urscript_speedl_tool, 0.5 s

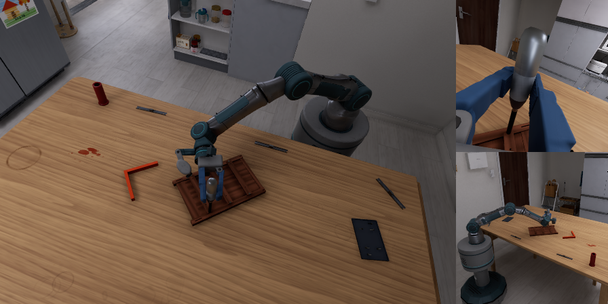R -3 728 380, 9 7 -99, -100 1 -9, 29. Base. Camera 887, 7 79 61, 100 -9 0

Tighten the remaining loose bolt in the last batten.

speedl(in_tool([-0.004, 0.001, 0.000, 0.00, 0.00, 0.00]), a=5)
rq_move(255)
set_base([0.000, 0.000, 0.000])
